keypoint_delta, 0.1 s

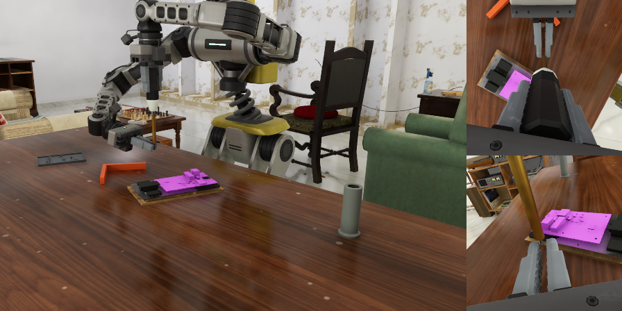R -242 345 1272, 88 21 -43, -45 0 -90, 8. L -231 168 1268, 1 100 0, 64 0 77, 34. Base. Camera 1194, 0 28 96, 100 -2 0

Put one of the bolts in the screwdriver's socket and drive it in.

R495498502503501508495501492 L500497500479499475521499525 B500500500
